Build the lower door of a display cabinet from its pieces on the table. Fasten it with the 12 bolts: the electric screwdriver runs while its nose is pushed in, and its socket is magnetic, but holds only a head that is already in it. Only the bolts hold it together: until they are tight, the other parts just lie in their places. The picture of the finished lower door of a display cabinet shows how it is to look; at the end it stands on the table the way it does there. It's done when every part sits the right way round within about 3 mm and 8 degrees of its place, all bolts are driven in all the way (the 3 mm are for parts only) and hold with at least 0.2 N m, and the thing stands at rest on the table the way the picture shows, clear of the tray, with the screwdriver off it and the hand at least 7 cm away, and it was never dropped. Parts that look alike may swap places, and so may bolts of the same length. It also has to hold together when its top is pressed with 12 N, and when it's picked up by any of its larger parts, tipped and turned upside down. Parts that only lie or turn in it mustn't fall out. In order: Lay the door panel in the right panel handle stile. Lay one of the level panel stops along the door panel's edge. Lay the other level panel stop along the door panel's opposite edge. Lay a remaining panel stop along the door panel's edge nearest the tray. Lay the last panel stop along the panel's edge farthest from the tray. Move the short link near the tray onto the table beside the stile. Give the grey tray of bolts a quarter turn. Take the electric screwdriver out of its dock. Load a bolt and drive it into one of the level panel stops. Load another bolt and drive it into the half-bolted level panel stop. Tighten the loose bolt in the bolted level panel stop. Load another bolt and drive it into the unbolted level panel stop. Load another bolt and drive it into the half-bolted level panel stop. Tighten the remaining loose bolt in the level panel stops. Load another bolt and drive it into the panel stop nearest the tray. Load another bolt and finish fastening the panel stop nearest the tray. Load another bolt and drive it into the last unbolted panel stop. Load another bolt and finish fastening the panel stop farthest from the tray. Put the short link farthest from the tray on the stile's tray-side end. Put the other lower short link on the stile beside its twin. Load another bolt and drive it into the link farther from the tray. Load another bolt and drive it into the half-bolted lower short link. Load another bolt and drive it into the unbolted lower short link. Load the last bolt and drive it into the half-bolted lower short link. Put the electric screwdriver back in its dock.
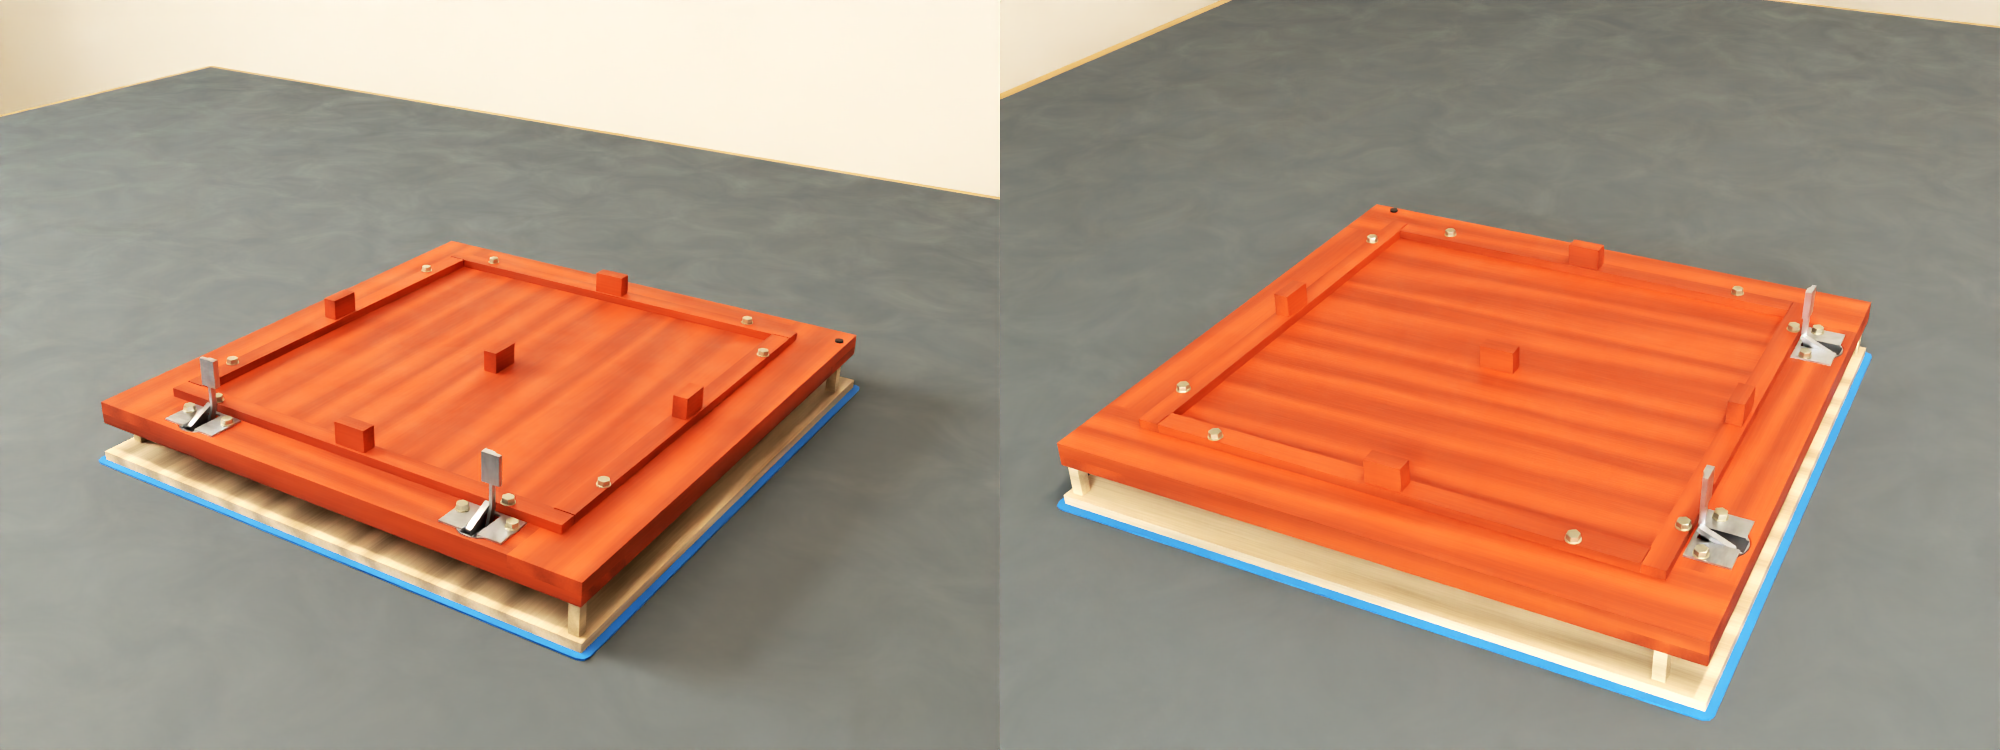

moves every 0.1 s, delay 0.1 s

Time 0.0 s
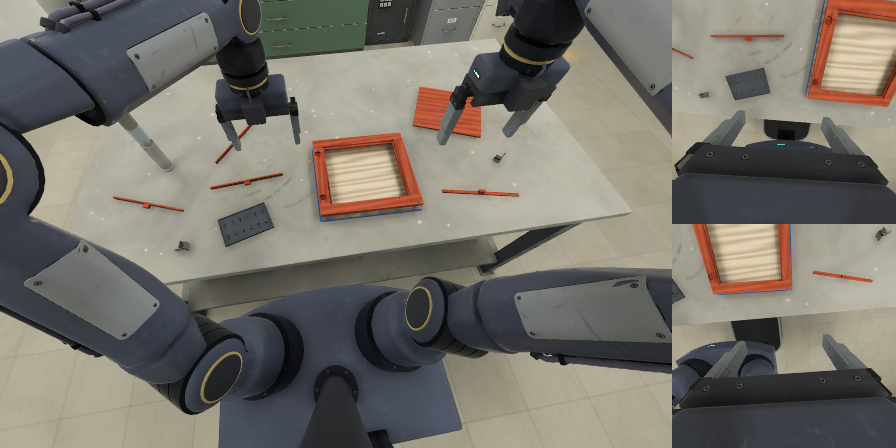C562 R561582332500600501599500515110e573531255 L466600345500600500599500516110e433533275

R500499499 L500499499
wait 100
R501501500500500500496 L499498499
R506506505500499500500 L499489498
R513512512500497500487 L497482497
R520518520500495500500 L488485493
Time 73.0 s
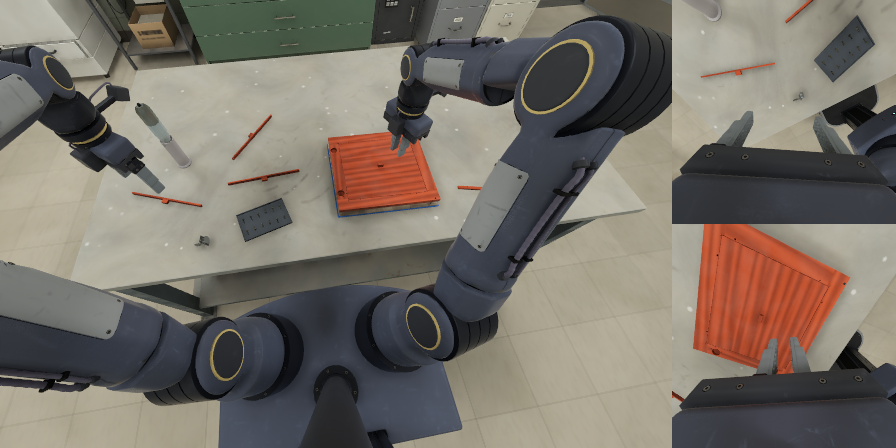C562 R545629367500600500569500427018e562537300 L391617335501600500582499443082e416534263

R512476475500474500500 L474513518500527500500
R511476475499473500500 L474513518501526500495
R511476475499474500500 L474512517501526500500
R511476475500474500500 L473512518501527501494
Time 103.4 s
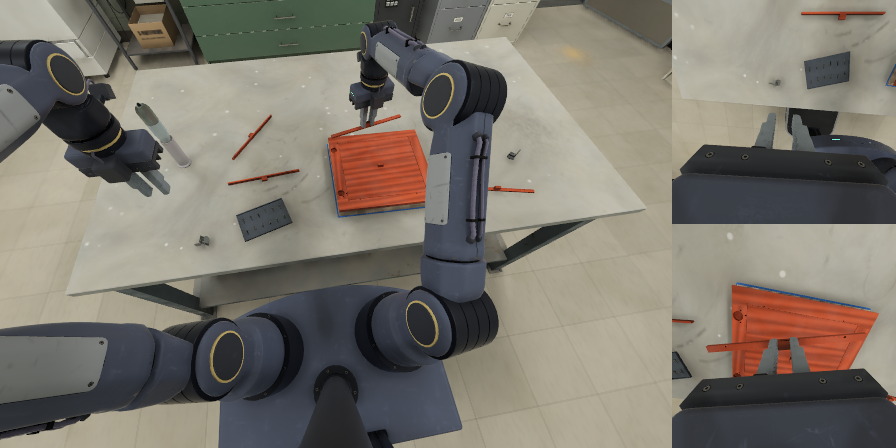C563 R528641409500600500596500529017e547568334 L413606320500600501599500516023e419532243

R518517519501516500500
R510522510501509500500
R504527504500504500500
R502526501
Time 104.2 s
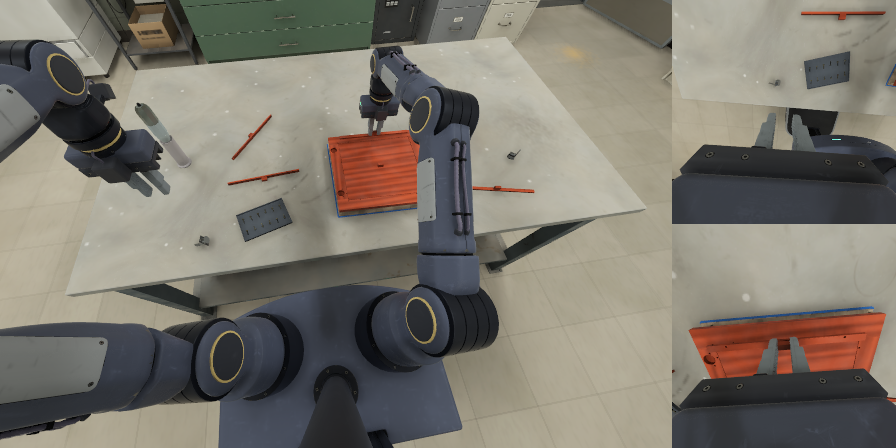C563 R534658415500600501599500513017e548579340 L413606320500600501599500516023e419532242

R500499499
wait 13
R501502497
R501506494
R502507495
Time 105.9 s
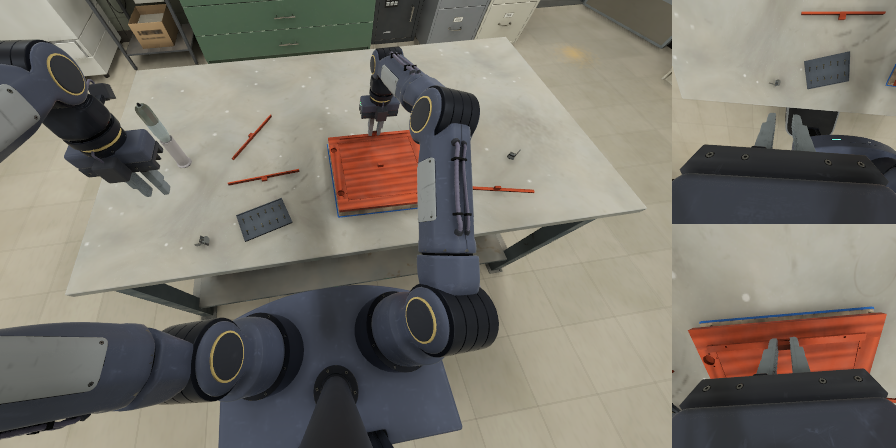C563 R534659414500600501599500513017e548578339 L413606320500600501599500516023e419532242

R501507497
R501505499499500500500
R500503499
R500501499
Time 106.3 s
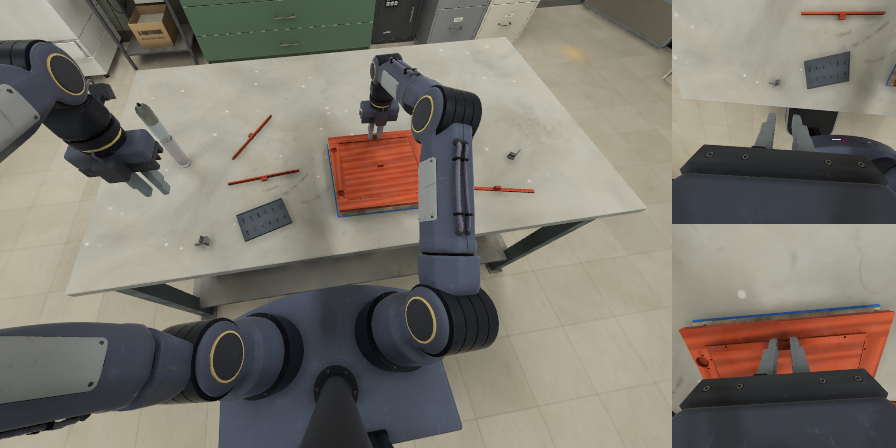C563 R534662413500600500599500513017e548580340 L413606320500600501599500516023e419532242

R500501499
hold
hold
hold
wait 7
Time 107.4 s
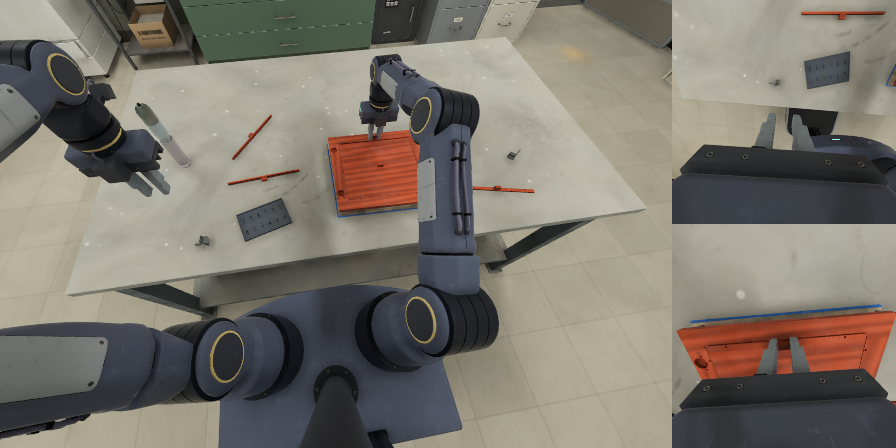C562 R534662413500600500599500513017e548580340 L413606320500600501599500516023e419532243

hold
hold
hold
hold
R500500499500500500515
R500500499500500500510
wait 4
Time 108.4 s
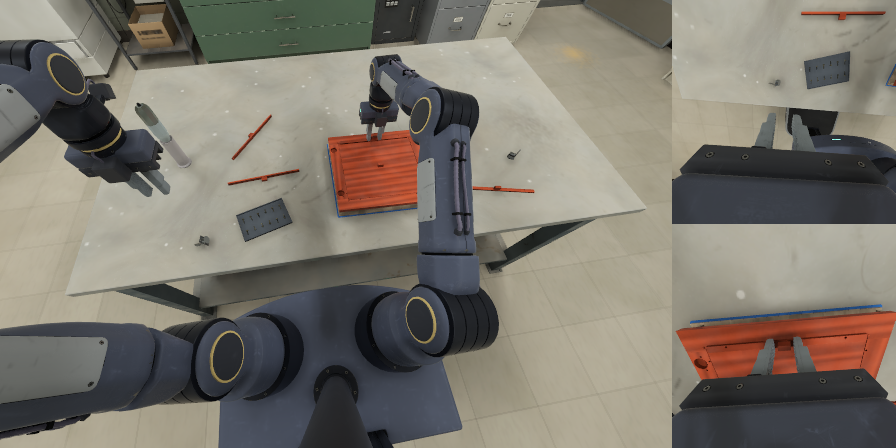C563 R534662413500600500599500513027e548580340 L413606320500600501599500516023e419532242

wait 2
R500495499
R501489499
R501482499
R500478499
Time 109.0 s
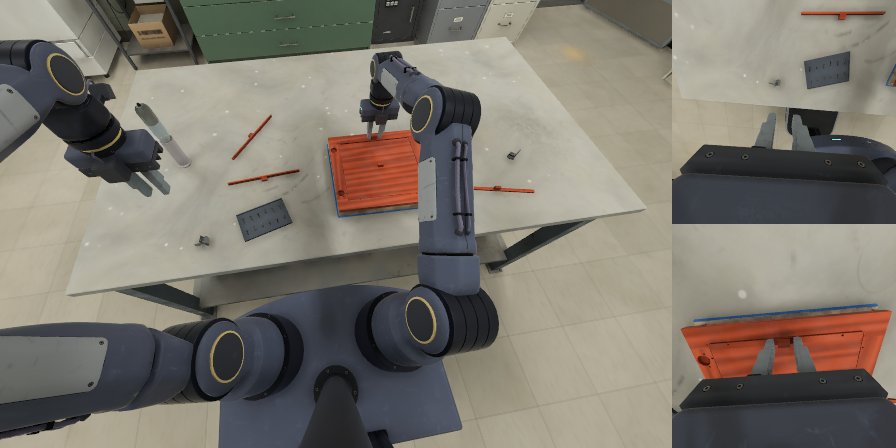C563 R534658413500600500599500513027e548578339 L413606320500600501599500516023e419532242

R499479499
R500483499
R500490499
hold
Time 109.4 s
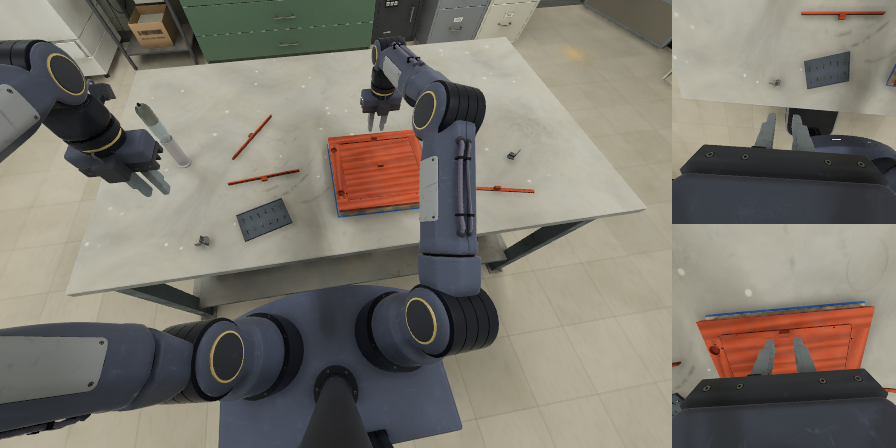C563 R534651413500600500599500513027e548575338 L413606320500600501599500516023e419532242

hold
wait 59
L500499499500500500505
R501493498 L502501503500504500500
R501483498 L504505510500509500507
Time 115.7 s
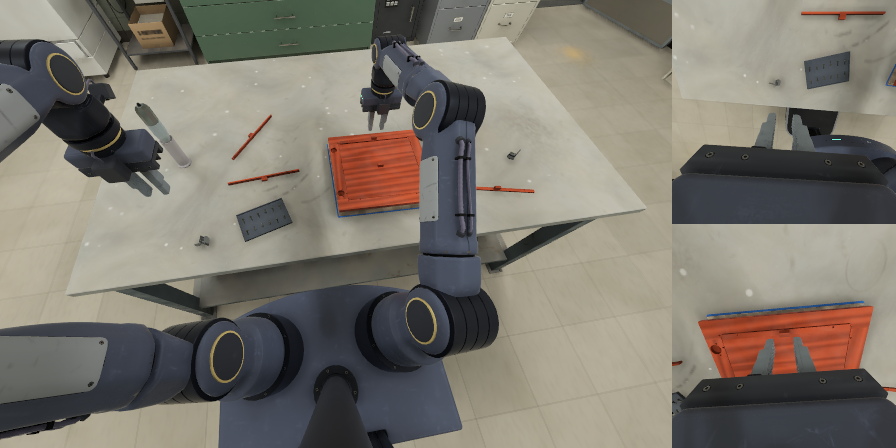C563 R534649413500600500599500513027e548575338 L414606321500600500599500512023e419532243

R503475491 L506510519500515500500
R507473479 L508514527500520500512
R511473468 L510516531500524500500
R513476461 L511516532501525500505
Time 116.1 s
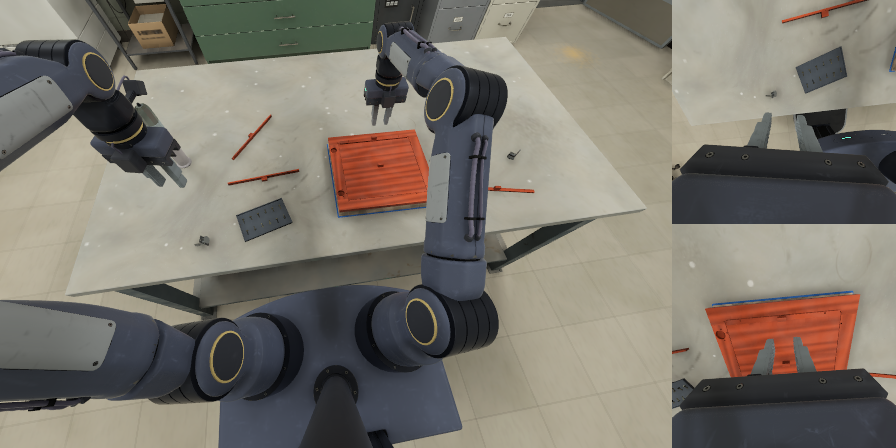C563 R537638403500600500599500513027e552562330 L417613333500600500598500480040e418532255

R513476458500499500500 L511517532501525500500
R513476458 L512517533500525500504
R513477459 L511517534500526500500
R514477459 L511517534501526500505
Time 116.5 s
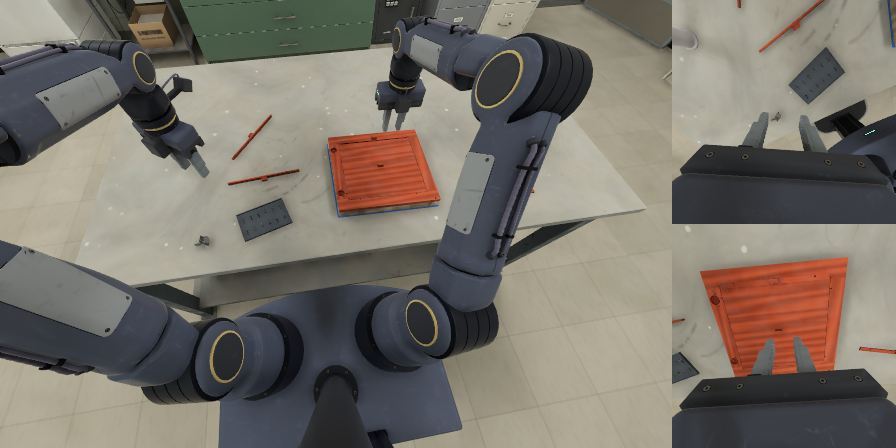C563 R542630388500600501599500513027e559546315 L422619346500600499586499449044e418536272

R514476458 L511517533501525500500
R514477458500499500500 L511516532501525500505
R514477457 L511517533501526500500
R514477458 L511517533501526500504
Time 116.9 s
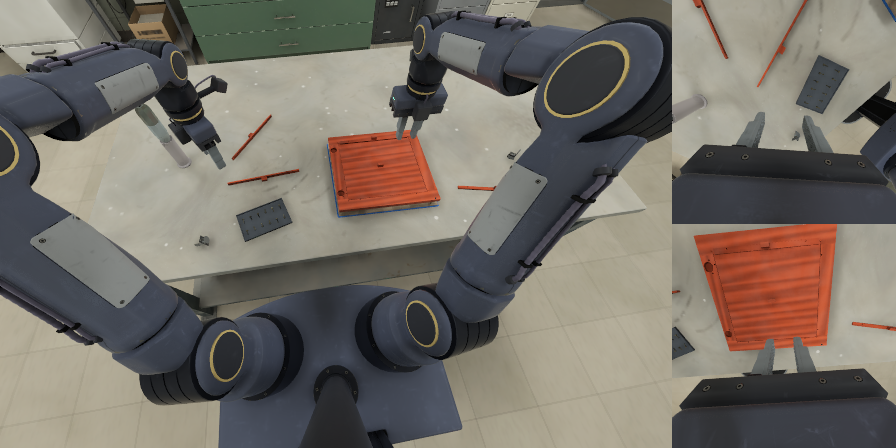C563 R549619367500600501599500514027e566536297 L427628363501600500556499417058e418543287

R514477458 L510517532501524500500
R515476458 L510515530501522500500
R514477461499499499500 L508511524501518500500
R512479464 L505507516501513500500
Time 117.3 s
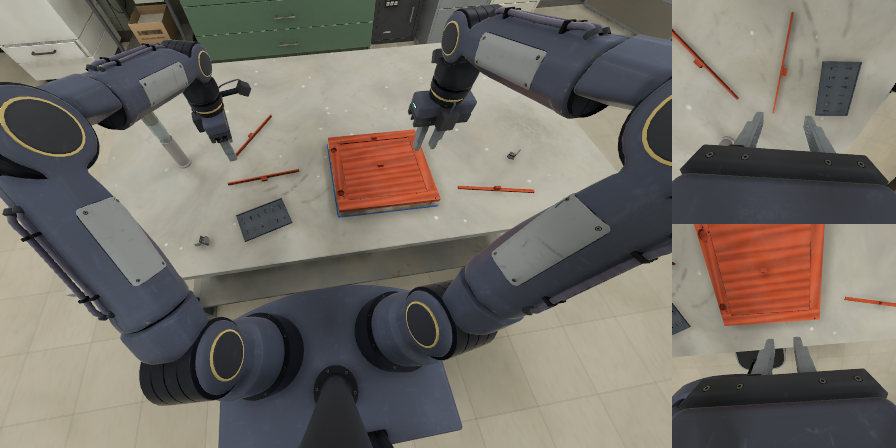C563 R554610352500600501599499515027e572532278 L430634374501600500530499405058e419552300

R509484470 L502504508500507500500
R507488479 L501501502500503500505
R504493488
hold
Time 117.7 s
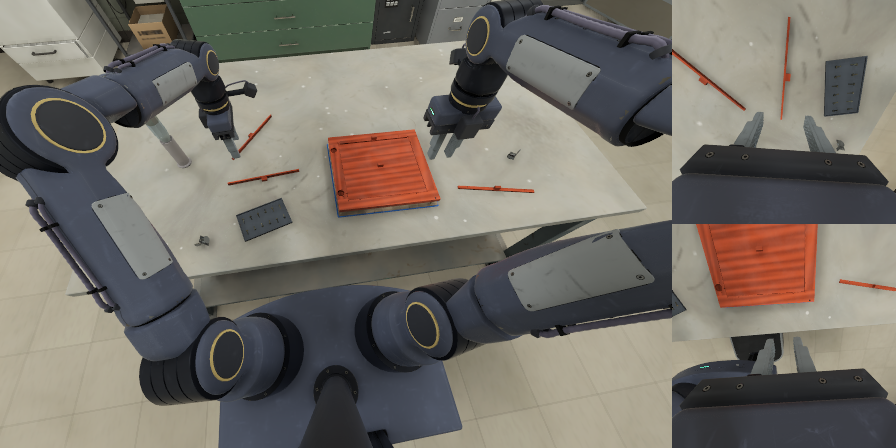C562 R557605343501600501599499515027e575532268 L431635376501600499524499403058e419555302

hold
L500499500501499500505
L500499499501499500505
L500499499500500500500
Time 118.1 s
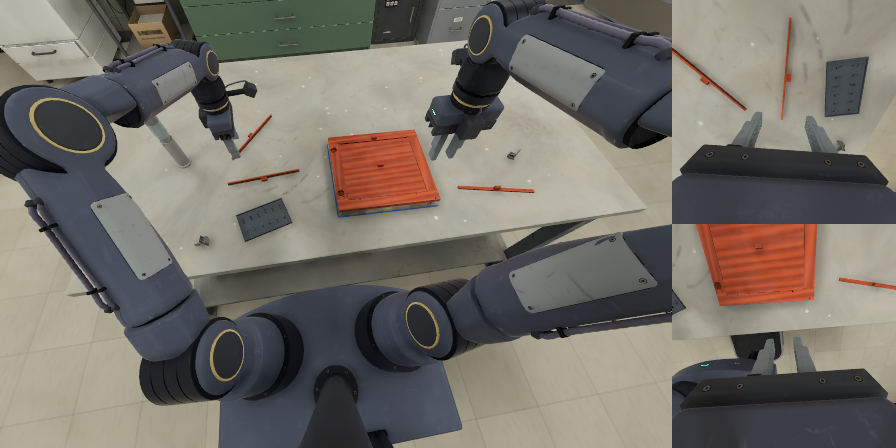C563 R557605342501600500599499515027e575532268 L431635376501600500524500403063e419554302

L500499499500500500497
L500499499500500500500
hold
hold
hold
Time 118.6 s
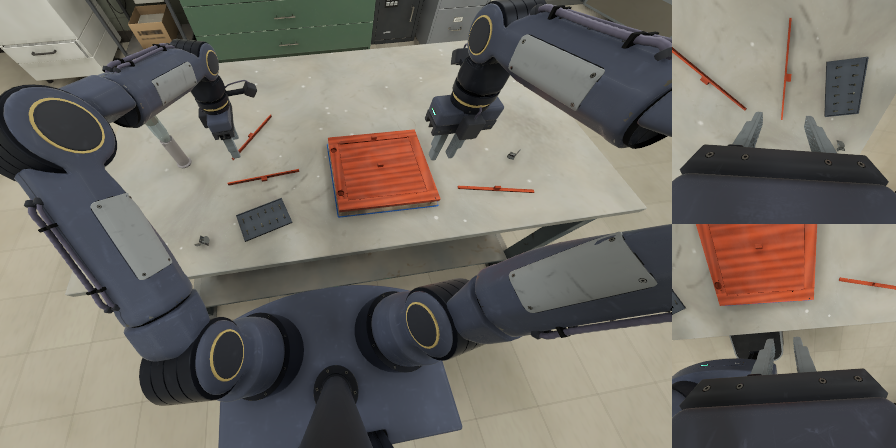C563 R557605343501600500599499515027e575532268 L431635376501600500524500403060e419554302

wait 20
L500502499500500500494
L499510499
L497519498500500500482
L495530498
L494538497500500500479
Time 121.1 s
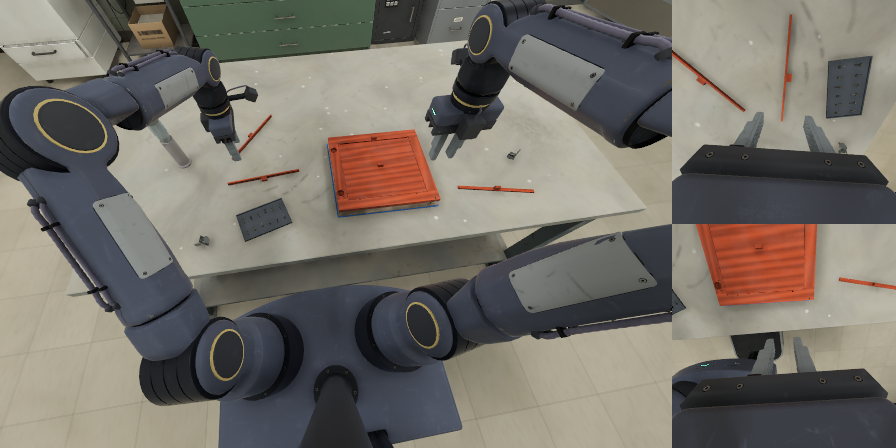C562 R557605343501600500599499515027e575531268 L430643376501600500524500403042e418557304

L494543497
L495542497500500500491
L495538497
L495531498
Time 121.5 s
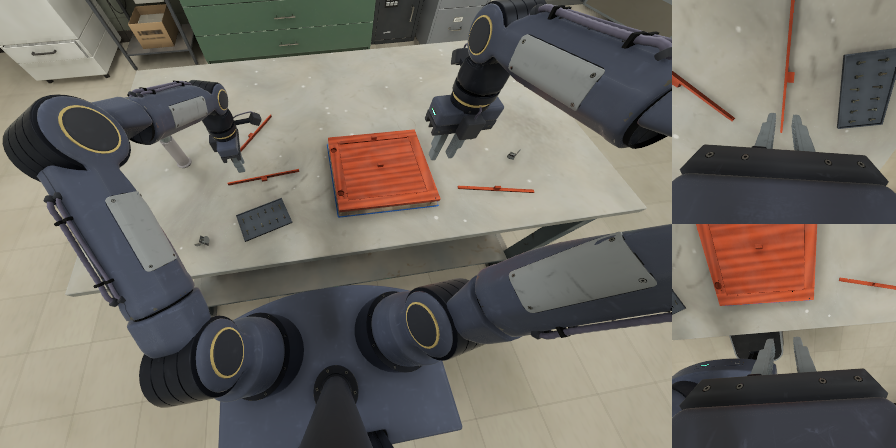C563 R557605343501600500599499515027e575532268 L428659375501600499524499403020e417563308

L497526498
L499520498
L500515499
L500512499501500500503
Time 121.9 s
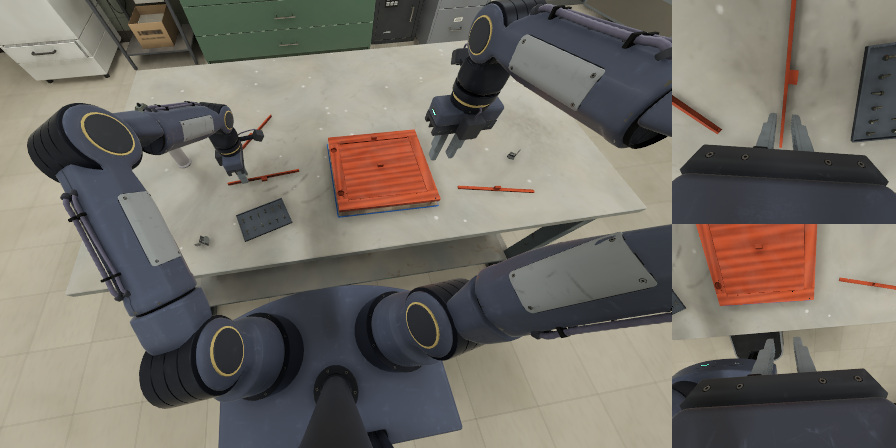C563 R557605342501600500599499515027e575531268 L427670375501600499524499403020e416568311

L500507499
hold
hold
L500499500500500500479
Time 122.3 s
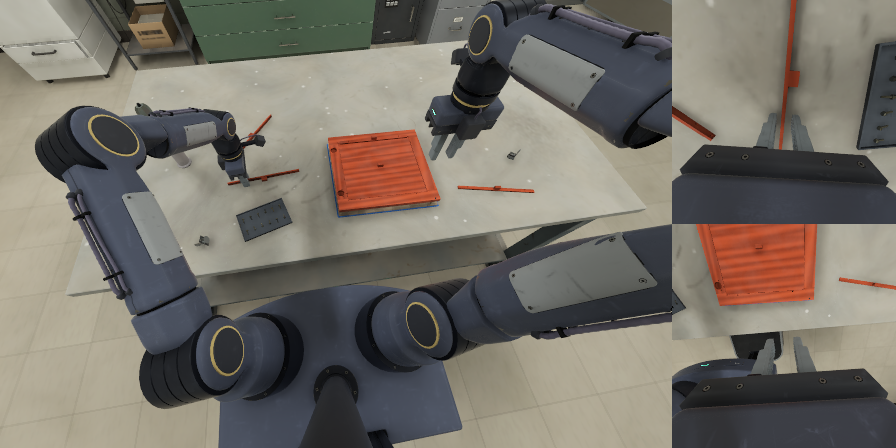C563 R557605343501600500599499515027e575531268 L427673375501600500524500403023e416568312

hold
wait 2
L500499499
hold
hold
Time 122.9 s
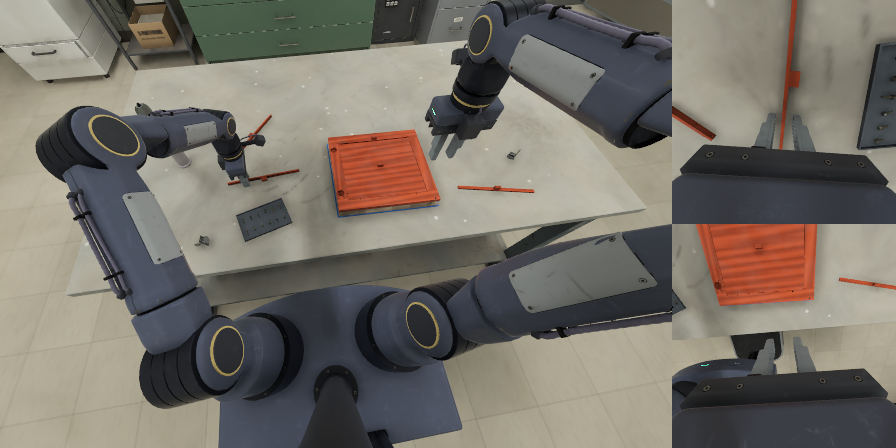C563 R557605343501600500599499515027e575532268 L427673375501600500524500403016e416569312

hold
hold
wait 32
L500499499
L500491499
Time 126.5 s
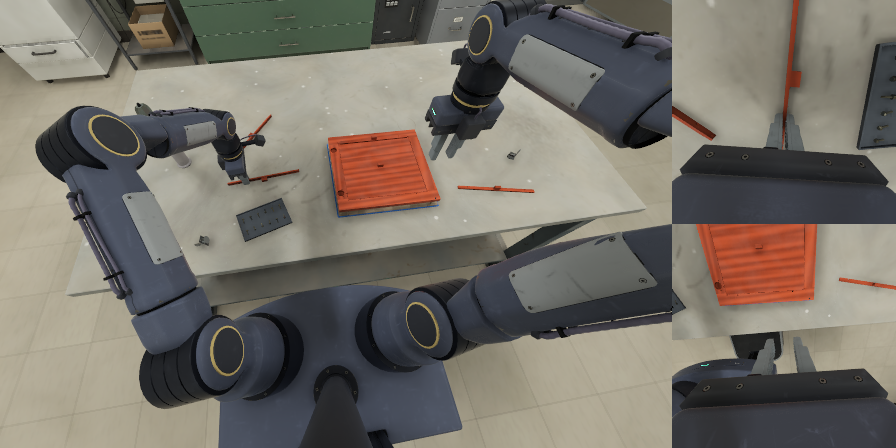C563 R557605342501600500599499515027e575532268 L427672375501600500524500403004e416569312

L500479500
L501466500
L501457499500499500500
L504455496500495500500
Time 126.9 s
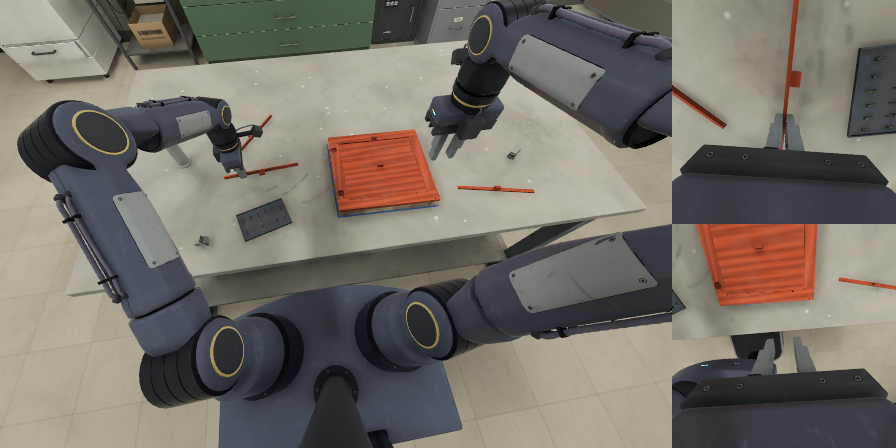C563 R557605342501600500599499515027e575531268 L427657375501600500526500403004e416562307

L510459493499490500500
L517466489499483500500
L523474486500477500500
L529480483500472500500
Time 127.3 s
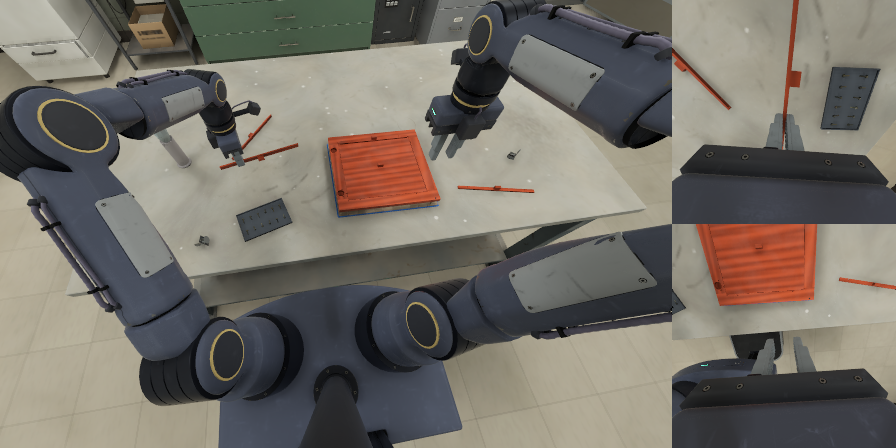C563 R557605343501600500599499515027e575532268 L434645371500600500547500412004e421553301

L533483482500469500500
L533483481500468500500
L532483481499468500500
L532484481499468498500
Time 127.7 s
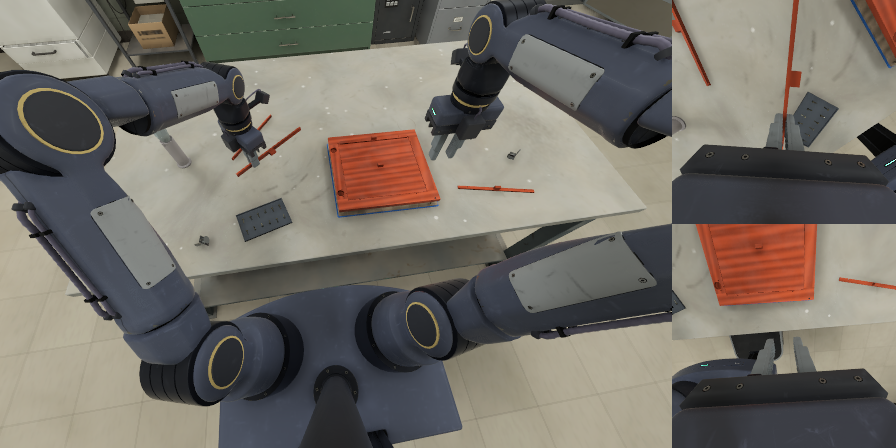C562 R557605343501600500599499515027e575532268 L450637363500600500585500448004e429545295

L531486482500470497500
R498492499500499500500 L529488483500473494500
R496484499500498500504 L528489484500476492500
R483483502501490500500 L525490486499479489500
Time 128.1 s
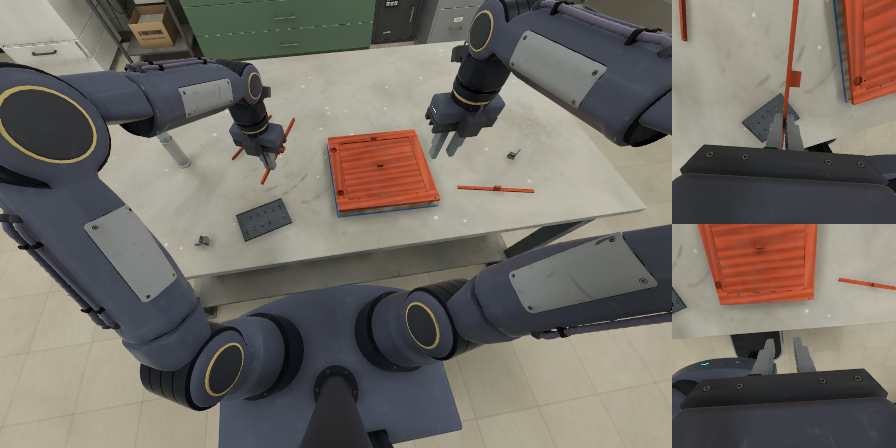C562 R556601343501600501598499518027e575532268 L463632356509600502598491484004e432540289

R466487506501480500500 L523492487499481486500
R454490509500473500500 L522493488500484483500
R451491509500472500500 L520495488500487481500
R450491508500471501500 L519496489500490478500
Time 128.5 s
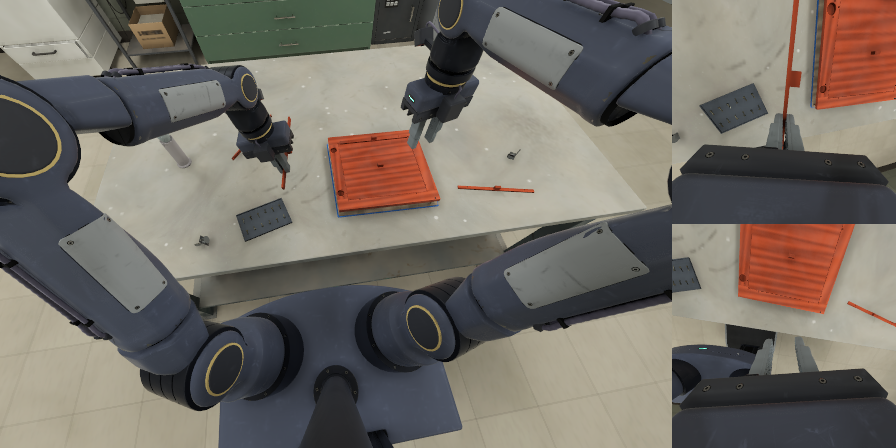C562 R539597347501600501586499550031e572531275 L471629351530595505595470506004e428538283

R452492507500471501500 L517497491500493476500
R450492508500470500500 L515498492501495473500
R451492508500471500500 L513499493503497471500
R450492509500471500500 L512499493504499469500
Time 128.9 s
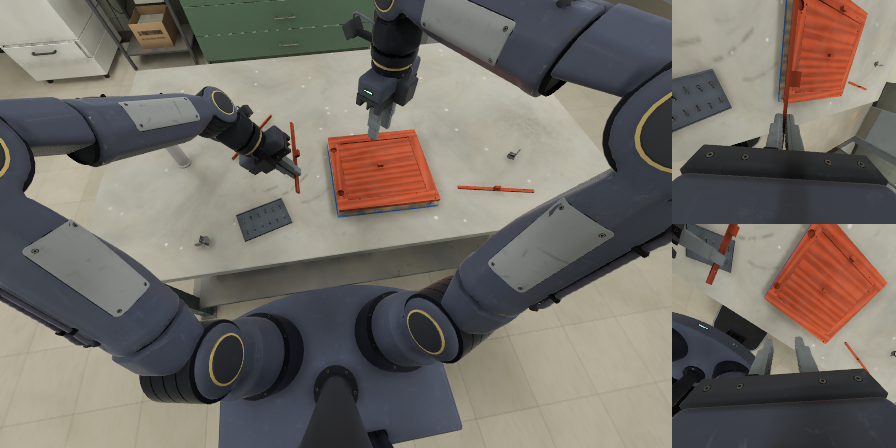C562 R515593351500600501552500586031e564532287 L479629348568573511572431512004e417540281

R451492509500471500500 L510499493505500468500
R450492510500471501500 L509498493506500467500
R451492510501471501504 L508497493506500468500
R456496509501473500500 L507497493505500470500
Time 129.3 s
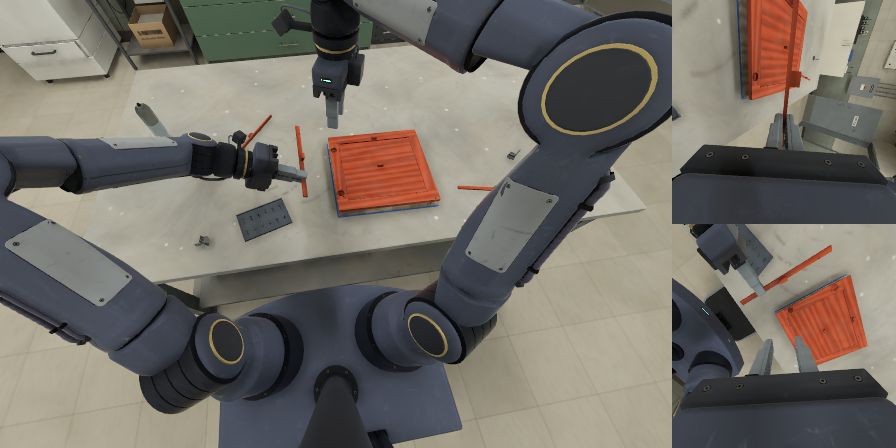C562 R493590356499600501510499599031e552536300 L483628345593533515532405506004e400554286

R460501508500476500500 L506496493505500470500
R470513506500482501500 L504496495504500476500
R480525504500487501504e490510515 L503498496503500483500
R492534501501493500497 L503499497502500491500
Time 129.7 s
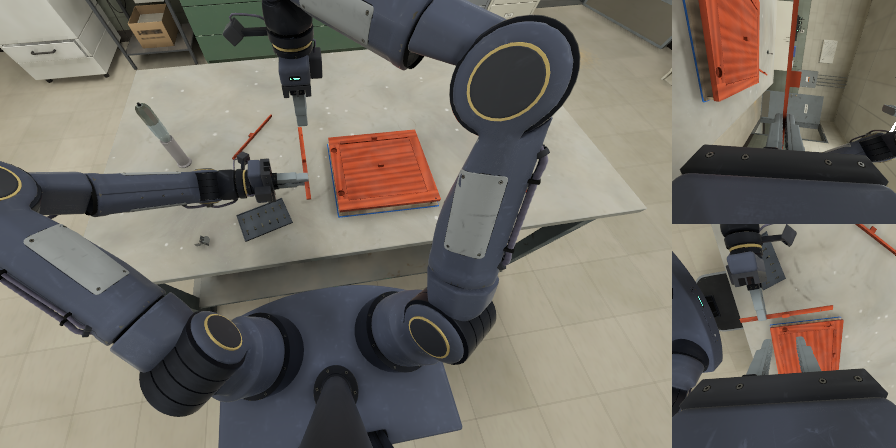C563 R482596358499600500486500599035e543541308 L485626343599502516502400501004e388573291

R498539500
R501535499
R501525499
R501513499
